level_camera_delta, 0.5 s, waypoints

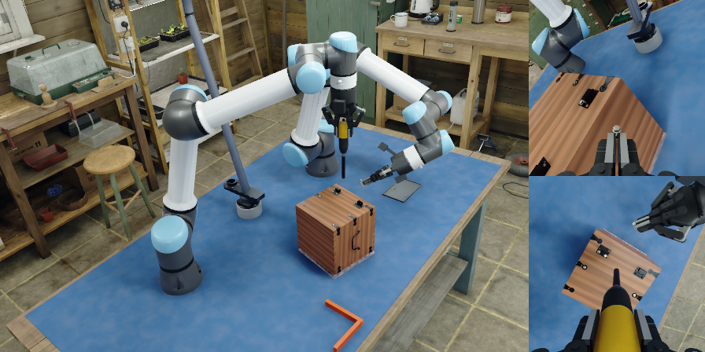R 175 724 1352, -1 100 0, 92 1 -39, 29. L 265 960 1409, -88 48 1, 30 52 80, 2. Camera 1183, -5 54 84, 100 10 0

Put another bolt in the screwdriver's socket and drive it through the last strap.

R500499500500500500490 L451462449561475524498
